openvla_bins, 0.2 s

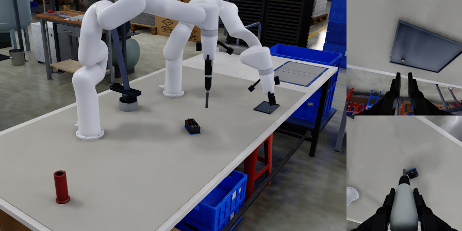R 159 -213 1666, 2 91 41, -16 41 -90, 36. L 519 -82 1944, 28 91 32, 28 -39 88, 15. Camera 788, 2 -91 -41

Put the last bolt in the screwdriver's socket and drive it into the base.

128 128 128 128 128 128 0 122 134 132 136 116 151 42
